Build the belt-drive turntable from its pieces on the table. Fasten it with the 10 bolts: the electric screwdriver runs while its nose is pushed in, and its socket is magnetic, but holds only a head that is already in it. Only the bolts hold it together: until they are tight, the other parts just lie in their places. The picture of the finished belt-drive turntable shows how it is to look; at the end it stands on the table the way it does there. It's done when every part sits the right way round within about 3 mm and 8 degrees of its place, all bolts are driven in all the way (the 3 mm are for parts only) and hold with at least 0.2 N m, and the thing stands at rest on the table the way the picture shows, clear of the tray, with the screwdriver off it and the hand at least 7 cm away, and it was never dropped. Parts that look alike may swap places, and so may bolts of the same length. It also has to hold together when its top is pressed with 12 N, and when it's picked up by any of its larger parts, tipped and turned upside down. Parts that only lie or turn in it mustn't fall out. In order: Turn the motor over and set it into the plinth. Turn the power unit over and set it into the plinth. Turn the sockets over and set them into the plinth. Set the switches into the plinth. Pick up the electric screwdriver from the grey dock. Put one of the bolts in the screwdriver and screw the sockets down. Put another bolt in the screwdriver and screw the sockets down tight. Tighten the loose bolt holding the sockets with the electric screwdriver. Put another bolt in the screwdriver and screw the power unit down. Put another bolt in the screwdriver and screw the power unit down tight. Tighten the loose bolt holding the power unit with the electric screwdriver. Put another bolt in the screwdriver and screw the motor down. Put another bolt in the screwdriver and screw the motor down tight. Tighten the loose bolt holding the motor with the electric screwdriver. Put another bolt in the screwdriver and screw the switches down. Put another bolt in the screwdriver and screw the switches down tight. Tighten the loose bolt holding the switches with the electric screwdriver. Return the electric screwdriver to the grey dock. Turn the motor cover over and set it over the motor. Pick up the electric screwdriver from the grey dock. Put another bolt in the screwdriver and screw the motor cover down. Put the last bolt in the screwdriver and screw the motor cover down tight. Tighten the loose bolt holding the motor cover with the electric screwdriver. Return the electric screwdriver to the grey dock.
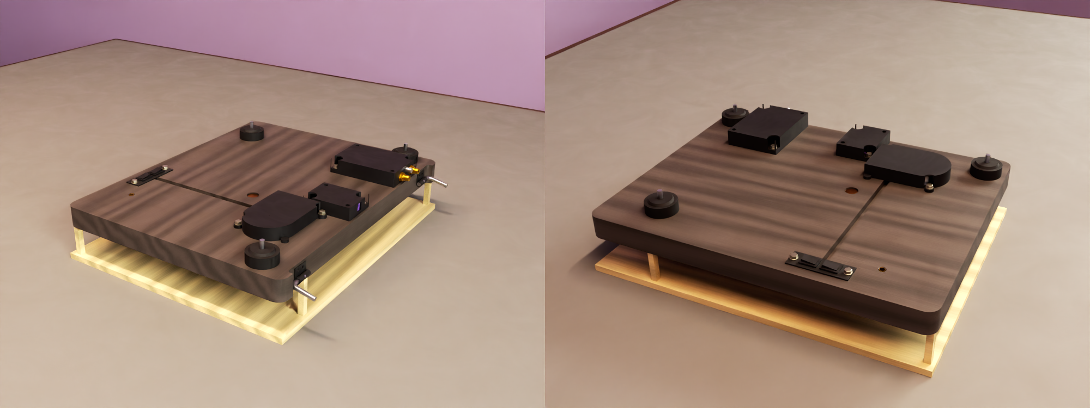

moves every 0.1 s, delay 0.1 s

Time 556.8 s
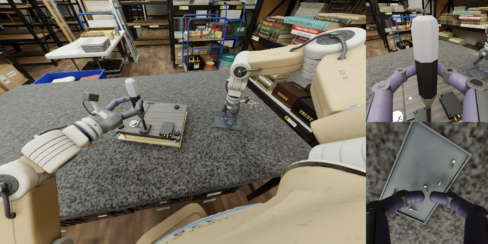C546 R558622365509600498525496403006t500489630i500511630e586527329 L456566338543510590590496457025t500521645i500479646e422600239 E471546

L499503498
hold
hold
hold
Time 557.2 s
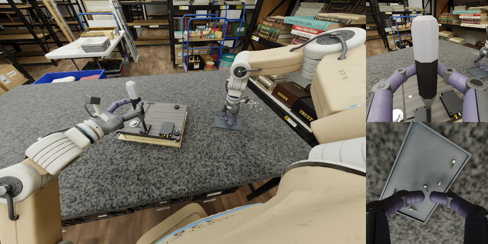C546 R558622365509600498525496403006t500489630i500511630e586527329 L456568338543510590590496457025t500521645i500479646e422601238 E471546

hold
hold
hold
hold
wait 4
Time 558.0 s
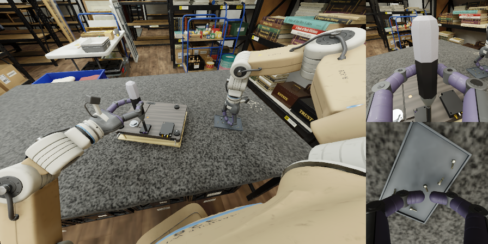C546 R558622365509600498525496403006t500489630i500511630e586527329 L456568338543510590590496457025t500521645i500479646e422601238 E471546

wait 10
L500498499
L500499499
L500499498
L500499498
hold
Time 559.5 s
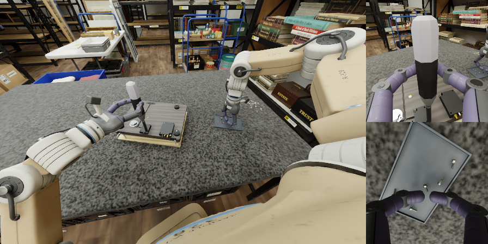C546 R558622365509600498525496403006t500489630i500511630e586527329 L456569338543510590590496457025t500521645i500479646e423601237 E471546

L499499499
L499500499
hold
L500498498
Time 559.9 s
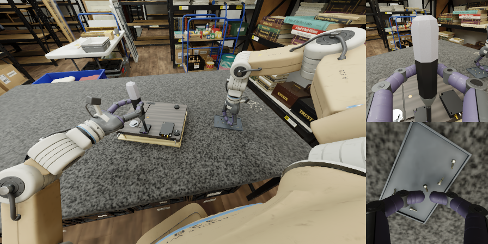C546 R558622366509600498525496403006t500489630i500511630e586527329 L456569338543510590590496457025t500521645i500479646e423601237 E471546

hold
hold
hold
hold
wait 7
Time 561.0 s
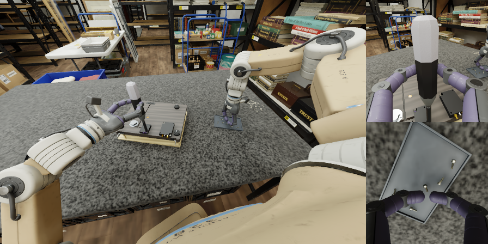C546 R558622366509600498525496403006t500489630i500511630e586527329 L456569338543510590590496457025t500521645i500479646e423601237 E471546

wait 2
L499497498
L499496498
L500495498
L500496498
hold
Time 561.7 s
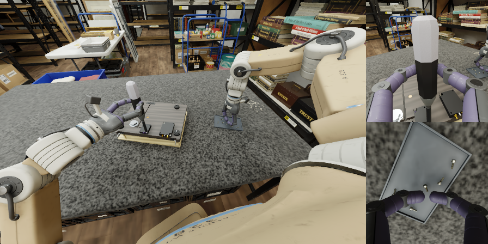C546 R558622365509600498525496403006t500489630i500511630e586527329 L456568338543510590590496457025t500521645i500479646e423601238 E471546

hold
hold
hold
hold
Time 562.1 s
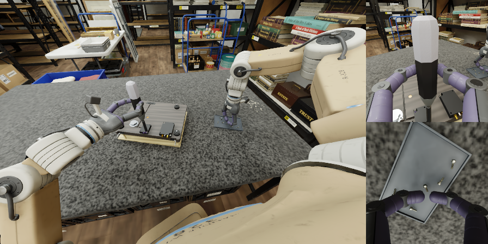C546 R558622365509600498525496403006t500489630i500511630e586527329 L456568338543510590590496457025t500521645i500479646e423601238 E471546

hold
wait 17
L500499499
hold
L499499498
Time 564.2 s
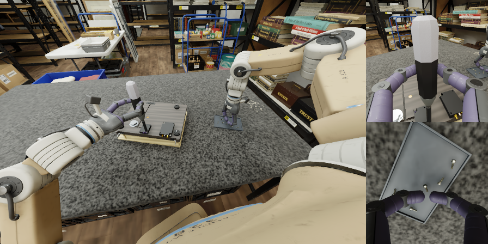C546 R558622365509600498525496403006t500489630i500511630e586527329 L456568338543510590590496457025t500521645i500479646e423601238 E471546

L499499498
L499499498
L500499498
L500500499
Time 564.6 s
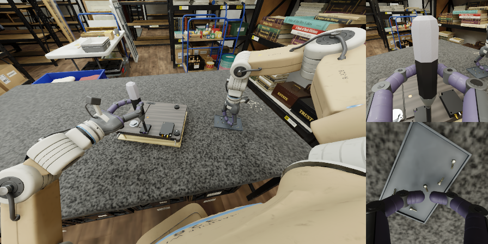C546 R558622365509600498525496403006t500489630i500511630e586527329 L456569338543510590590496457025t500521645i500479646e423601237 E471546

L500498498
L499498498
hold
hold
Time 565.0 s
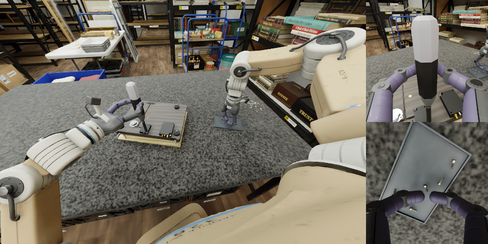C546 R558622366509600498525496403006t500489630i500511630e586527329 L456569338543510590590496457025t500521645i500479646e423601237 E471546

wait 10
L500497499
L500496499
hold
L500496498
